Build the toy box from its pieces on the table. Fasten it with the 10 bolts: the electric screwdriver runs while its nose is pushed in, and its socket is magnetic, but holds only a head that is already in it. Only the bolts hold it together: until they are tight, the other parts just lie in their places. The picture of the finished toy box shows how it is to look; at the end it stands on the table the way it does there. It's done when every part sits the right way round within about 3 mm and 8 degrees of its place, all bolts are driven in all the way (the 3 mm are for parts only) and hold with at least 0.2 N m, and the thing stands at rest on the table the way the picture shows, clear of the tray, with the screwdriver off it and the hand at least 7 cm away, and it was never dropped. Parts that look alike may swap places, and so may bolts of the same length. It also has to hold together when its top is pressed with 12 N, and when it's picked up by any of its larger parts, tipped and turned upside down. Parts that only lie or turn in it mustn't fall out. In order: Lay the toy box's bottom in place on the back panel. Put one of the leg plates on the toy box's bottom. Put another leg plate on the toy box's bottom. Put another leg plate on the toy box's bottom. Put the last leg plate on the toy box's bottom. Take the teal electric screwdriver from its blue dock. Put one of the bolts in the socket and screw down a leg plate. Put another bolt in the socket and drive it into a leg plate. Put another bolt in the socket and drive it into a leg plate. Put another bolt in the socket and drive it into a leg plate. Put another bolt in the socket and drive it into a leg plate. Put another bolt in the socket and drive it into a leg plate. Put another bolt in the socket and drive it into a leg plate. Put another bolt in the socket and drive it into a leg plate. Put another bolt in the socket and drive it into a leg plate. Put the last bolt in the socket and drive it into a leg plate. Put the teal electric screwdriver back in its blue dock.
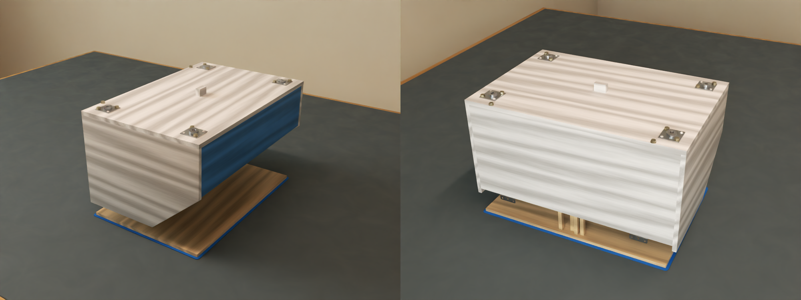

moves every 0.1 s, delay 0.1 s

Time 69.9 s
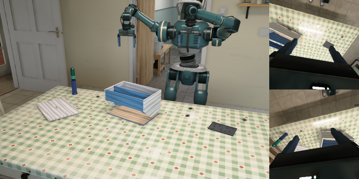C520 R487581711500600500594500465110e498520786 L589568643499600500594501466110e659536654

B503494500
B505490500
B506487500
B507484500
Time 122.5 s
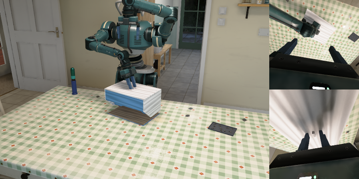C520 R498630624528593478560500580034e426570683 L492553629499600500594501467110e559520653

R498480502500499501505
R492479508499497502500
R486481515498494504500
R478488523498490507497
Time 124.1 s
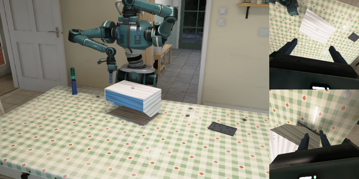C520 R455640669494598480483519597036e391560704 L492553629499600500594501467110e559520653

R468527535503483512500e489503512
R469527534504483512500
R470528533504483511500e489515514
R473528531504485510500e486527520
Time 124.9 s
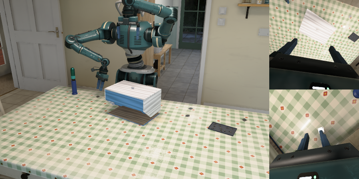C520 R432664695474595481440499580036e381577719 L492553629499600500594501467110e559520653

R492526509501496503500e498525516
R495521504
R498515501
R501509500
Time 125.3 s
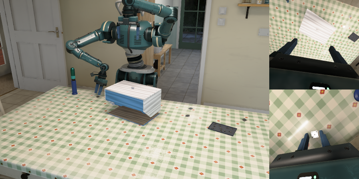C520 R428674698471594481436496577036e381585723 L492553629499600500594501467110e559520653

R501503499
R500500500501500500500
hold
R500500500500500500500
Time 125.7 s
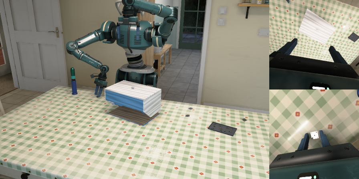C520 R428675698471594482436495576036e381585723 L492553629499600500594501467110e559520653

hold
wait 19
R501502500
R501503499
R500505499
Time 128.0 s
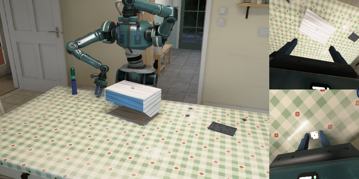C520 R429676698471594481436495576036e381586723 L492553629499600500594501467110e559520653

R499506500
R500505500
hold
hold
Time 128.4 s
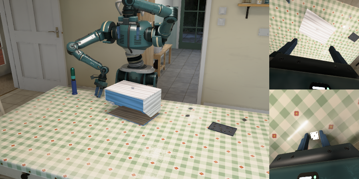C520 R428677698471594481436495577036e382587723 L492553629499600500594501467110e559520653

R500501500500500500495
hold
R500501500500500500495
hold
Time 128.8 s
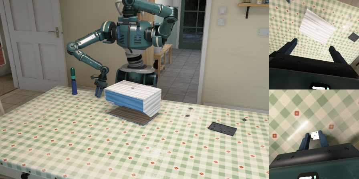C520 R429678698471594481436495576027e382587723 L492553629499600500594501467110e559520653

R499501500500500500495
hold
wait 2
R499501501501500500495
hold
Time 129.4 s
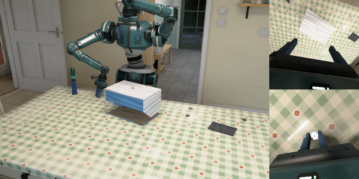C520 R429678698471594481436496576025e382587723 L492553629499600500594501467110e559520653

hold
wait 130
R499500500 L499501500500500500460
R499497501 L497504501501499500460
R499492500 L495509503503497501460
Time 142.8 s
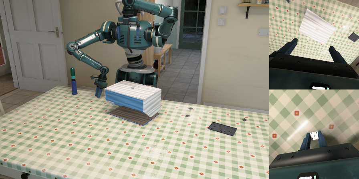C520 R428677698471594482436495576025e382586723 L491554629499600500594501467100e558520653

R500485499498500500500 L492516506505495502460
R500479497496501500500 L488524509507492503460
R501476495491503500500 L483532512509490504460
R502477492485506499500 L480537513511488505463
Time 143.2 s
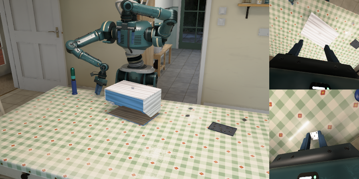C520 R429669697471593476437501578025e379583725 L486563633495599510597508478064e558525650

R503480488478508497500 L478539514512488505500
R504482484473509496500 L478539514512488504500e495519492
R505483482469509494500 L479539515512488503500
R506484482467509492500 L480537515513488503500
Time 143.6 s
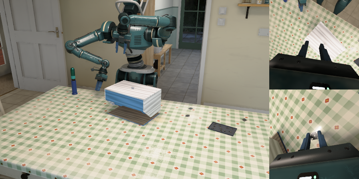C520 R430661691471580447449534579025e378587731 L477580639486596526599515498036e556534646

R507483482466508490500e501522524 L481537514513488503500
R507482482466506489500 L480536513513488503500
R506483483466504488500 L480537514514489502500
R506483484467503486500 L479537514514489501500
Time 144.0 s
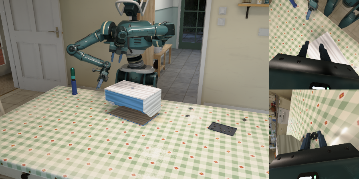C520 R433654684475549417465576555025e379595740 L468596645477588541597517519036e553545643

R507482484468501484500 L479536513514489501500
R508481485468498484500 L479536514514490500500e487527497
R508481486469496483500e507510498 L480536514514490500500
R508481487469494483500 L480536515513491500500e487528501
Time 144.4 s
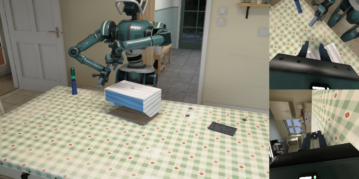C520 R436646677484511402487598513025e382600742 L459611651469578555592511537036e547558641

R507481487471492483500e507514493 L482533515512492499500
R507479487473491484500 L483526514511493499500e487523503
R508481488477491486500 L485524515509494500500
R509485488481491488500 L486525515507495499500
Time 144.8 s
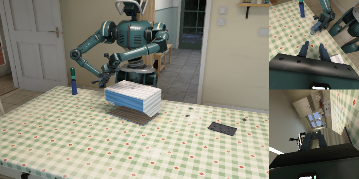C520 R439638672495474404511596474025e385604738 L451624657464568563588503547036e541569643

R509486486485493491500 L486519514505497499500
R508487487489494493500 L489515513504498500500
R507491490493496496500 L492509510
R504494493496498498500 L496504506
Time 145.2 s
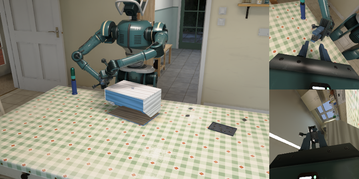C520 R443633667500458409524588459025e388606733 L446630662462564566586499551036e537575644

L498501503
R500499499
R500500500500500500500
hold
hold
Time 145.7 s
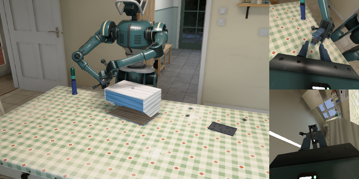C520 R443632666500456410525587458025e389606732 L446631663462565566586500550036e537575644

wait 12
L500501500
L499502502
L498502505
L498503507
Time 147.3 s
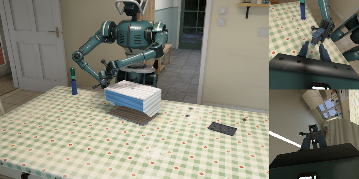C520 R443632666500456410525587458025e389606732 L445631664462565566586500551036e537575644

L497504507
L497504505
L497502503
hold
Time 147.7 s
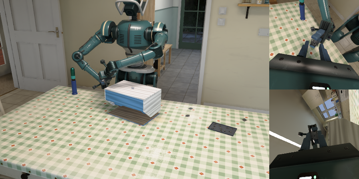C520 R443632666500456410525587458025e389606732 L444632666462565566586499550036e536576645

hold
L500500500499500500497
L500500500499500500496
L500500500500500500508
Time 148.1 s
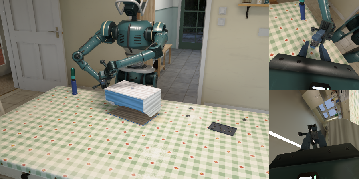C520 R443632666500456410525587458025e389606732 L444632666462565565586500550032e536576645

L500500500500500500497
hold
L500500500500500500497
hold
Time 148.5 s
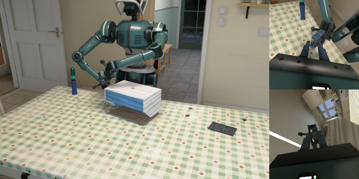C520 R443632666500456410525587458025e389606732 L444633666462565566586500550026e536576645

L500500500500500500497
hold
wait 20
R500500500500500500515
R500500500500500500511
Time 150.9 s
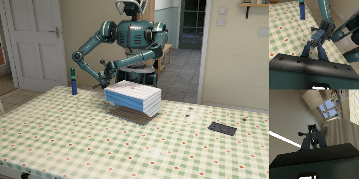C520 R443632666500456410525587458030e389606732 L444633666462565566586500550025e536576645

hold
R500499500
hold
R499500501 L501500499
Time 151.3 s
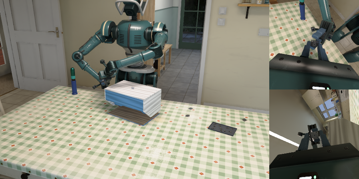C520 R443632666500456410525587458036e389606732 L444632666462565565586500550025e536576645

R498501502 L502499497
R497503504 L506497494498501500500
R496504507 L510495492495502501500
R495502510e495502511 L515493491488506504500
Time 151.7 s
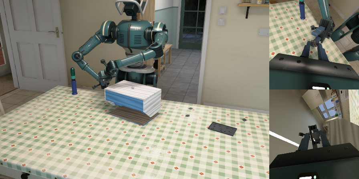C520 R442633668500457410525587458036e388606734 L446631664462567564587502549025e538574644

R495498511 L520492492481510506500e521475493
R495491509e491496513 L525492494474514507500
R496484507 L529493495470518507500
R497479505 L531493495468521505500
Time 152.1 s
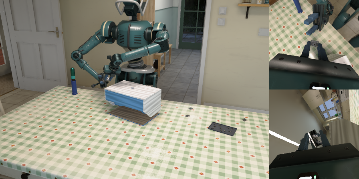C520 R440630672500457410525587458036e385605739 L457629662466583544593525526025e548562641

R498476502 L530490495468523503500e516457502
R499480501 L531490496469524500500
R500486501 L532491496470524498500
R500492500 L530492496472523496500
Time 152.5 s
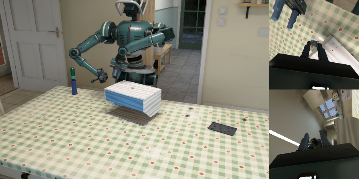C520 R439621673500457410525587458036e381601741 L471625660474596511594528479025e554545643

L526495496475521494500
L521499496479518493500
L518504497483514493500
R500500500 L514510498488510495500
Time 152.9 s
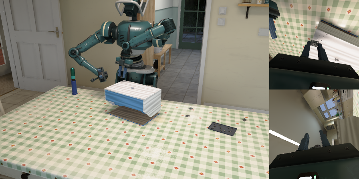C520 R439620673500456410525587458036e381601741 L481625658482597486585508448025e553535646

L509514499492508496500
L505515500495505497500
L502512500
L500507501
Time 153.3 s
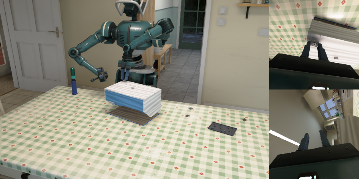C520 R439620673500456410525587458036e381601741 L484630658485597479581500441025e550537645

L500503500
Le498497500
hold
hold
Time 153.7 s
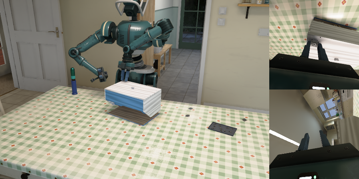C520 R439620672500456410525587458036e381600741 L484631658485597479581500441025e550536645

hold
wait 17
L500501500
L499503500
L499503500
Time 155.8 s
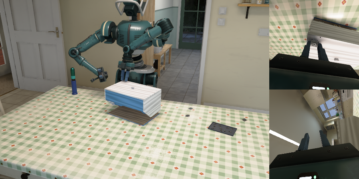C520 R439620673500456410525587458036e381600741 L483632658485597479581500441025e549537645

L499503500
L500503500
L500504500
L500504500
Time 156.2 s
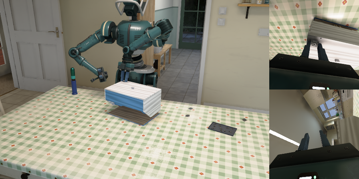C520 R439620673500456410525587458036e381600741 L483633658485597479581500442025e549537645

L500500500
hold
hold
hold
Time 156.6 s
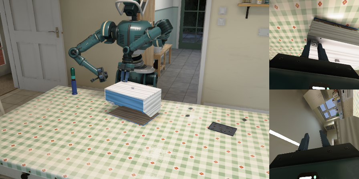C520 R439620673500456410525587458036e381600741 L483633658485597479581500441025e549537645

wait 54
L500500500500500500509
hold
hold
hold
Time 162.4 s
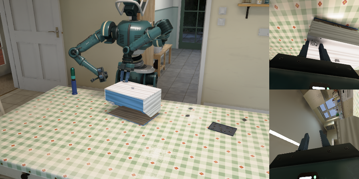C520 R439620673500456410525587458036e381600741 L483633658485597479581500441034e549537645

hold
R501500503 L500497500
R502500506 L500492500
R505500513 L499483500
R508500520 L499475500
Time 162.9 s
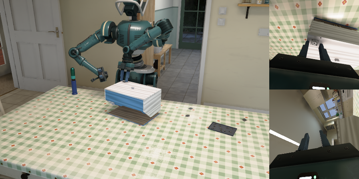C520 R440620674500456410525587458036e381601742 L483631658485597479581500441034e550535646

R511501527 L499475501
R511501530 L499480501
R509500525 L500489500
R506500517e502506513 L500496500
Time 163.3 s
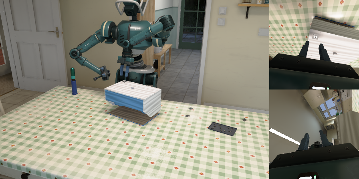C520 R444621686500457410525587458036e382604747 L483621658485597479581500441034e553531647

R503500509
L500500500
hold
hold
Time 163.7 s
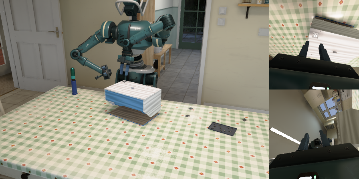C520 R445621689500456410525587458036e382605750 L483621658485597479581500441034e553531647

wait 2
B500502500
B500504500
B500508500
B500512500
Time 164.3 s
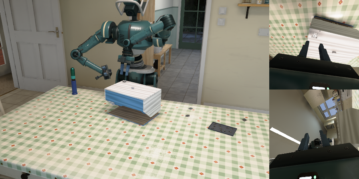C520 R447621689500456410525587458036e384605749 L484621657485597479581500441034e554531647

B501515500
B501518500
B501521500
B500524500
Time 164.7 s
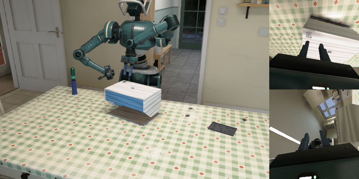C520 R454621686500456410525587458036e391605746 L491621655485597479581500441034e561531644

B500527500
B501530500
B501532500
B501534500
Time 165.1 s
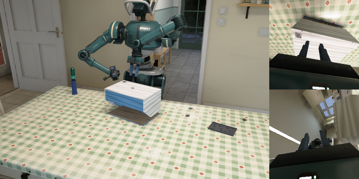C520 R466621681500456410525587458036e403605741 L503621650485597479581500441034e573531639

B501535500
B501537500
B501538500
B501539500
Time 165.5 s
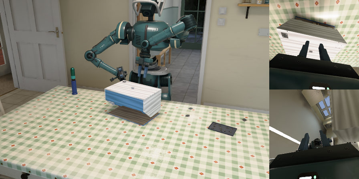C520 R480621675500456410525587458036e417605736 L518621644485597479581500441034e588531634

B501539500
B501539500
B501539500
B501539500
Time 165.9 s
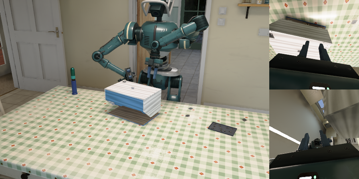C520 R496621669500456410525587458036e433605729 L534621638485597479581500441034e603531627

B501538500
B501537500
R500500500 B500536500
B500534500
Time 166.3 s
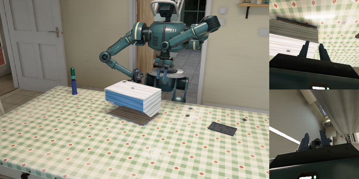C520 R511621663500456410525587458036e448605724 L549621632485597479581500441034e619531621

B501532500
B501530500
B501528500
B501525500
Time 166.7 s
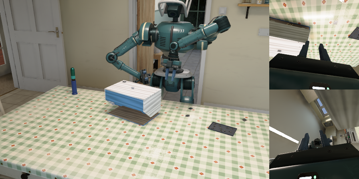C520 R524621658500456410525587458036e460605719 L561621627485597479581500441034e631531617

B501522500
B500518500
B500515500
B500512500
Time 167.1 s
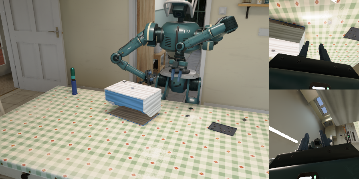C520 R531621655500456410525587458036e468605716 L569621624485597479581500441034e638531614

B500509500
B500506500
hold
hold
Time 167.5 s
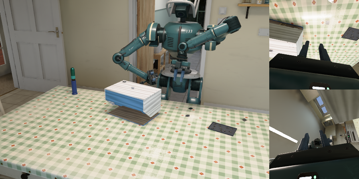C520 R534621654500456410525587458036e471605715 L571621623485597479581500441034e641531613

hold
hold
hold
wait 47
L500500500500500500505
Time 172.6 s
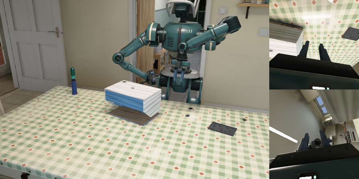C520 R534621655500456410525587458036e471605715 L571621623485597479581500441034e641531613

L503501499500499500500
L508503498500498500497
L518507496500495500500
L529512493501493499500
